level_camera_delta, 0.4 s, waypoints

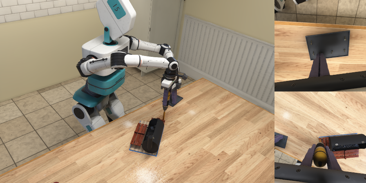R 230 897 1259, 0 100 -1, -47 0 -88, 36. L 336 1077 1510, 14 98 -11, 61 0 79, 2. Base. Camera 1094, 3 55 83, 100 -6 0

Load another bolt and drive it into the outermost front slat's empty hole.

R500501500500500500490 L500502500500500500499 B500500500
